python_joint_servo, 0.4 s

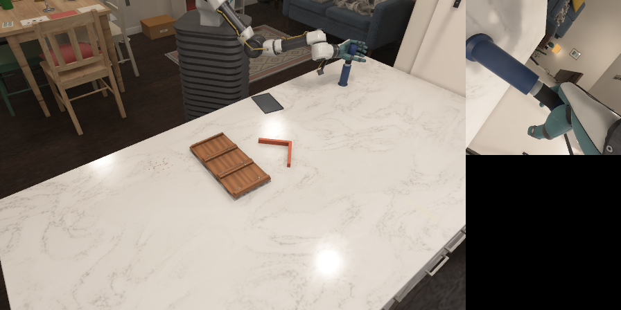R joints 45 9 71 66 -45 -143, 775 -195 158, 99 -5 -9, 5 100 -6, 48, tips 21 10 126, 22 66 120, 5 80 123, -12 87 122, -27 94 107. Torso joints 276. Base. Camera 577 -1737 832, -21 71 -67, 96 27 -1
arm.servo_j([0.785, 0.156, 1.231, 1.145, -0.792, -2.495])
arm.gripper.move(0.048)
arm.move_thumb(0.021, 0.010, 0.126)
arm.move_index(0.022, 0.066, 0.120)
arm.move_middle(0.005, 0.080, 0.123)
arm.move_ring(-0.012, 0.087, 0.122)
arm.move_little(-0.027, 0.094, 0.107)
torso.move(0.276)
base.move(0.000, 0.000, 0.000)

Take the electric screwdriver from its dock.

arm.servo_j([0.783, 0.156, 1.235, 1.143, -0.793, -2.493])
arm.gripper.move(0.000)
arm.move_thumb(0.033, 0.065, 0.103)
arm.move_index(0.020, 0.041, 0.066)
arm.move_middle(0.006, 0.040, 0.067)
arm.move_ring(-0.010, 0.036, 0.063)
arm.move_little(-0.023, 0.036, 0.057)
